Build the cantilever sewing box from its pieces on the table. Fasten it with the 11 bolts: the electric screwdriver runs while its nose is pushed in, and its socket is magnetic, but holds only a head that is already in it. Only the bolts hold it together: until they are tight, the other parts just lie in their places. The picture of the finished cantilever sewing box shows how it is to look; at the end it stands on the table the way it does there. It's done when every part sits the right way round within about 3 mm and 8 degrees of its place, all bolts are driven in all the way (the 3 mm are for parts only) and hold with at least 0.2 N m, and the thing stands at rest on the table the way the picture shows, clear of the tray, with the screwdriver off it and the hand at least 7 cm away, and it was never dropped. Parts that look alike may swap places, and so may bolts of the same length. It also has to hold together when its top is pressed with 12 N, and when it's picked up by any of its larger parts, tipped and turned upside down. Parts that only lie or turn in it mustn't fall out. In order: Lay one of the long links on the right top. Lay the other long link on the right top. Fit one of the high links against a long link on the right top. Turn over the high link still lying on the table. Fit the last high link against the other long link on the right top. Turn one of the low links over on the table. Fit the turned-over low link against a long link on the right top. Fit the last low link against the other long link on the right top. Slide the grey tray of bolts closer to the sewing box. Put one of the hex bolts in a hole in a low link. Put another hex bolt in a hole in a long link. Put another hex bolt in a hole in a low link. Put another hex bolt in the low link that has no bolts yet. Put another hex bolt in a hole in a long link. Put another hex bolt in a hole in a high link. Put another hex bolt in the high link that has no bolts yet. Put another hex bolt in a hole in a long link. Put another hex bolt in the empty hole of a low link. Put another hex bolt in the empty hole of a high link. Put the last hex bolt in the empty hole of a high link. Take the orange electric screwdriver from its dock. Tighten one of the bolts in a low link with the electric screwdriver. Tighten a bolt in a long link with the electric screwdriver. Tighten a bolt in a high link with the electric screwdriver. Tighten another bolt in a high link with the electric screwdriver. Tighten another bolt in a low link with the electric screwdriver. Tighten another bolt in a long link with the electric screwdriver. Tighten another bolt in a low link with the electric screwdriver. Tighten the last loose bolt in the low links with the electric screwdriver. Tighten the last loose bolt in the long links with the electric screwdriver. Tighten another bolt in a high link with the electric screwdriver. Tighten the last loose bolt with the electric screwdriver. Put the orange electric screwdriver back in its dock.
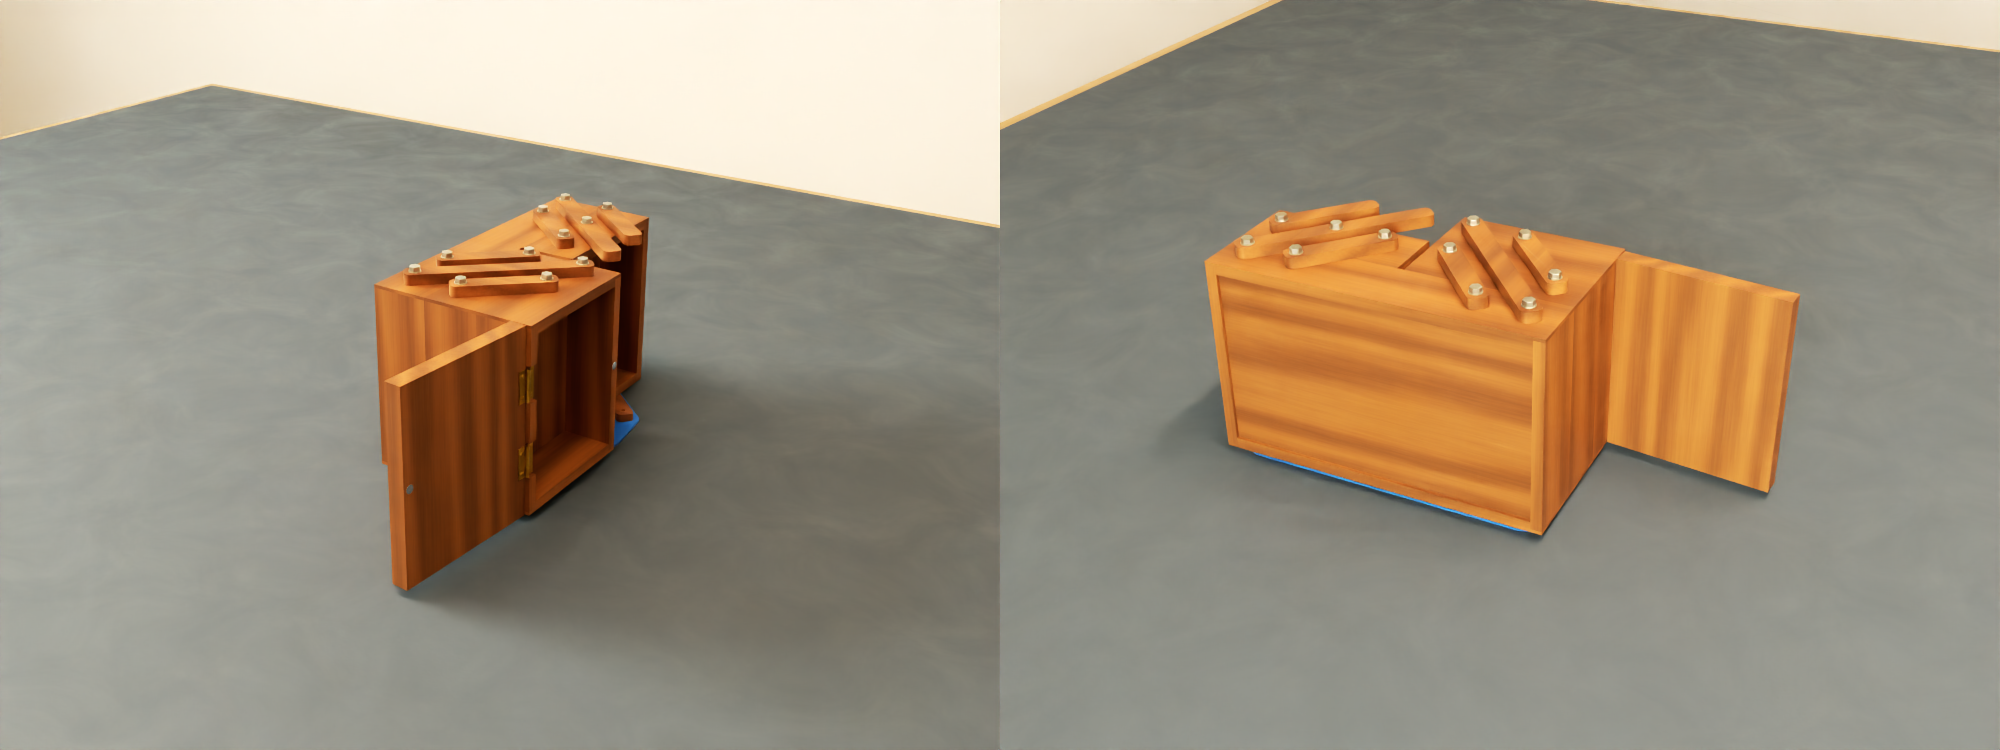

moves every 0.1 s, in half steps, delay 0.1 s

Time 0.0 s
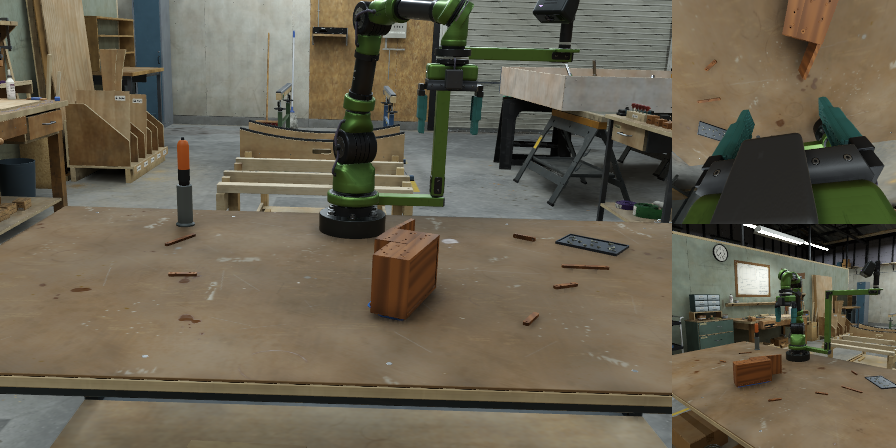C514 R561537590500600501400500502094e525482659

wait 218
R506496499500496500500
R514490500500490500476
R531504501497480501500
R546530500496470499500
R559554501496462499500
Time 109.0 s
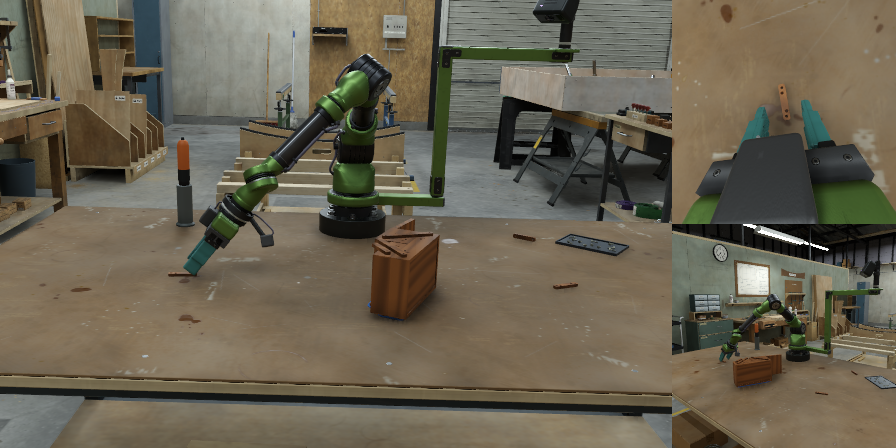C514 R433607578436577496493500600049e523514609

R499514502
R499504502499500502497
R500502500500500500497
R500502500500500500497
hold
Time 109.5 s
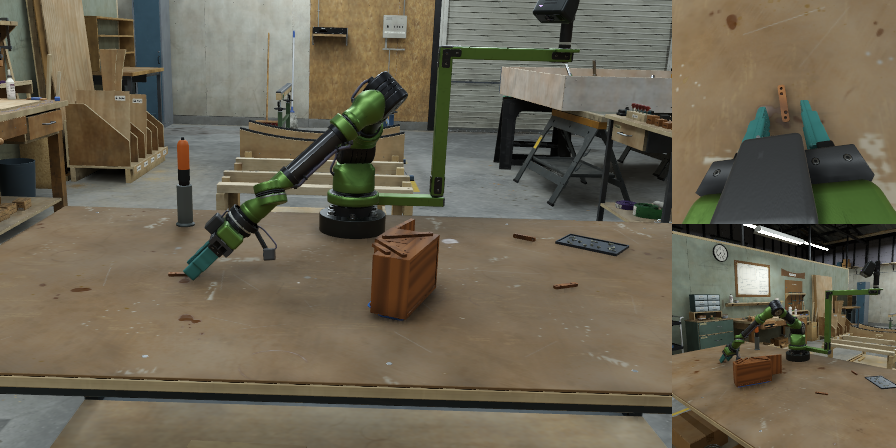C514 R433609578429571494492500600040e530521606

R499502502500500500497
hold
hold
R499502502501500498497
R500502500501500498497
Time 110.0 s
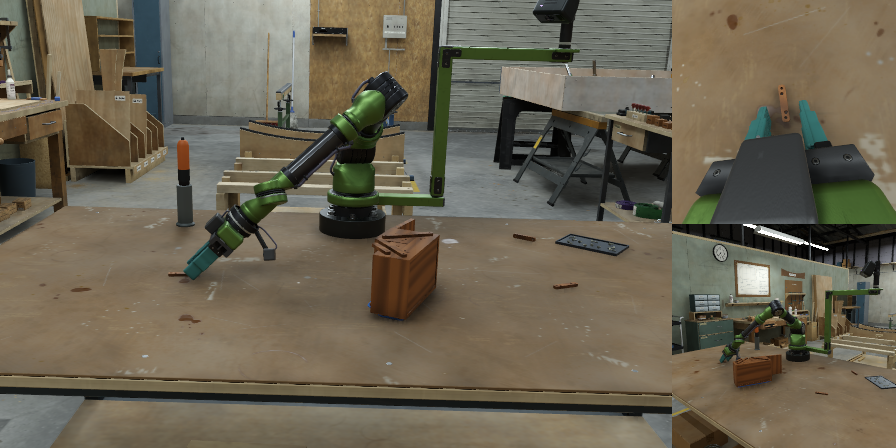C514 R433609579429571494492500600037e530521606

hold
hold
R500502500500500500496
hold
R500502500500500500497
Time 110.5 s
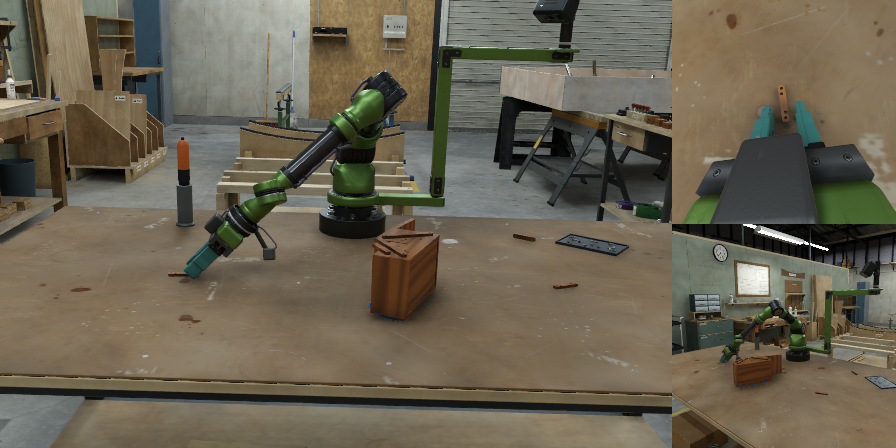C514 R433609579430571494492500600033e529520606

hold
R500502500500500500497
hold
R500502500500500500497
hold
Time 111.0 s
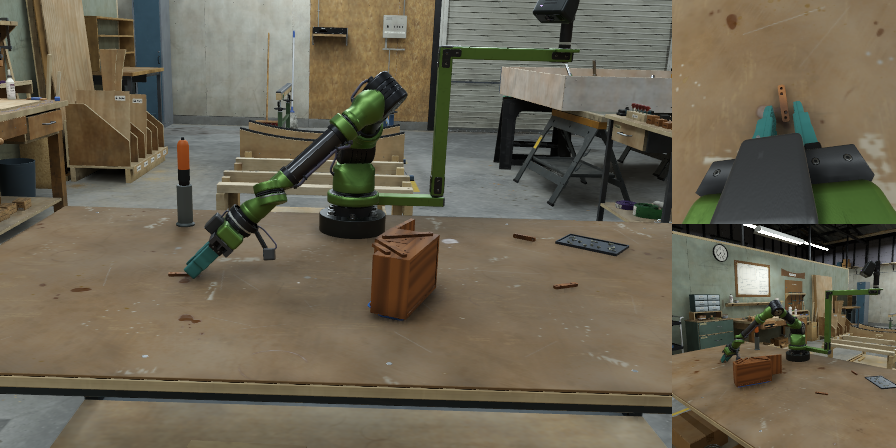C514 R433609579430571494492500600028e529520606

R500502500500500500497
hold
R500502500500500500497
hold
R500502500500500500497
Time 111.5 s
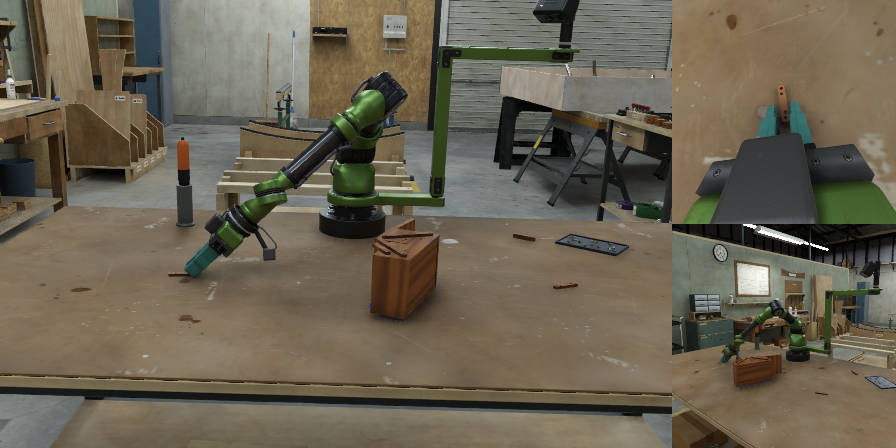C514 R433609579430571494492500600020e529520606

hold
R500502500500500500497
hold
R500502500500500500497
hold
